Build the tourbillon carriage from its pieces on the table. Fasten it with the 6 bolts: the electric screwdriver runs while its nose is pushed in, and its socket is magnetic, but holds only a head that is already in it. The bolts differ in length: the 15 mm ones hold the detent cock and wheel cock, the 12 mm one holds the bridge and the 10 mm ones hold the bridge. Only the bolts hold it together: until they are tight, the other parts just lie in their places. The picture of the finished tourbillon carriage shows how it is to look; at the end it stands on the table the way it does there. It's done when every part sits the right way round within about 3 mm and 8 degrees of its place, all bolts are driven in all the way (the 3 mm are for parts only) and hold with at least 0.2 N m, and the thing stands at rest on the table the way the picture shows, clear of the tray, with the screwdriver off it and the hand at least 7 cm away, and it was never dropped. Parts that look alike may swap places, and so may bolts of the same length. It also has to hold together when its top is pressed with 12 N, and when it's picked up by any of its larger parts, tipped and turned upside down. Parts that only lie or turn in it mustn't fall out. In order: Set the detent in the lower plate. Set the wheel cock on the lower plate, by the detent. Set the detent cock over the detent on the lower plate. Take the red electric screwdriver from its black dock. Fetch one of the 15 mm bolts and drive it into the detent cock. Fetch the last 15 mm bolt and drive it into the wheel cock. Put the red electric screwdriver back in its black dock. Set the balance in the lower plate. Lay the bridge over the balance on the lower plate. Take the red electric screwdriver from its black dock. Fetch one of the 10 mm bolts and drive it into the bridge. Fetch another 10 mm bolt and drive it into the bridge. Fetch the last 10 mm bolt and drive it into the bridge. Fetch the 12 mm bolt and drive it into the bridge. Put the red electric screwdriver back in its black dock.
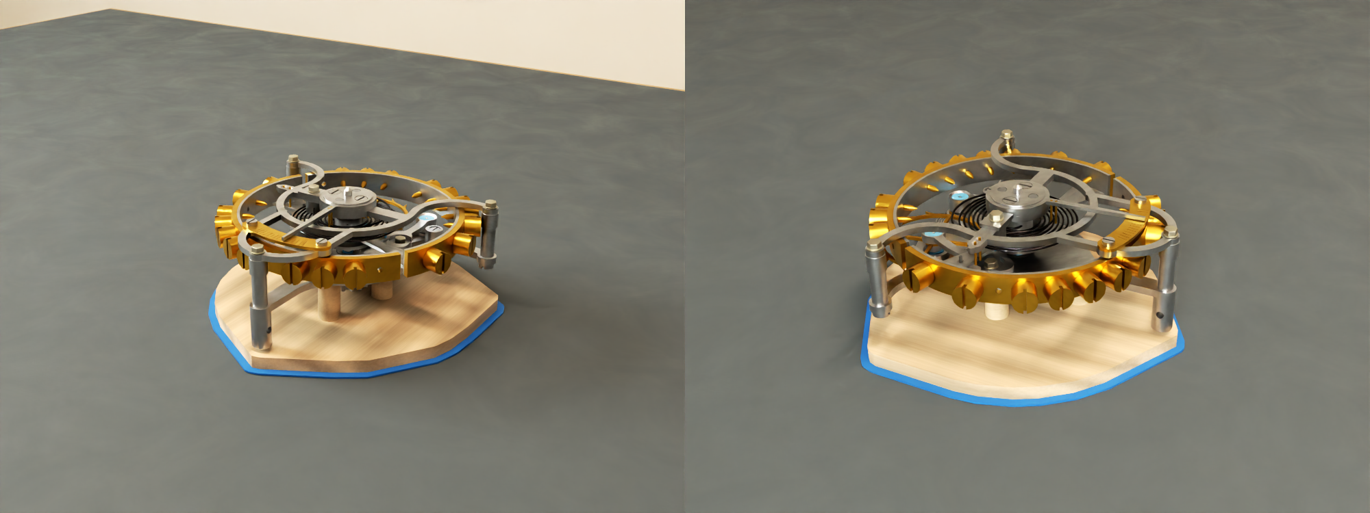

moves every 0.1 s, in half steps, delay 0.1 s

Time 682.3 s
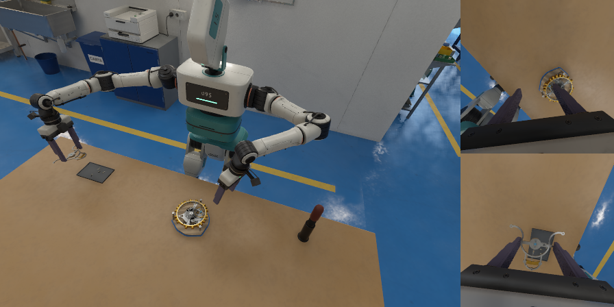C544 R336711455521597488531505595086e358654529 L505701400472596509436489424091e590631429

R613490466494522456500 L446494511507510537507
R611488465497520456500 L445496513507510537500
R613488466498520454500 L446496511506510536507
R613488466499520455500 L446494511506508536500
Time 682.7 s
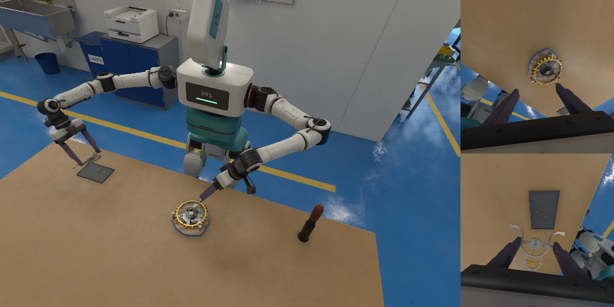C544 R361709448548585480546494588086e358657530 L492699403448584518435475428105e592638430

R611486465501520453500 L448492512505508538503
R611484465502518454500 L448492512503508537500
R610486467503516453500 L448490512503508537500
R607484467505514454500 L448490512503506537500
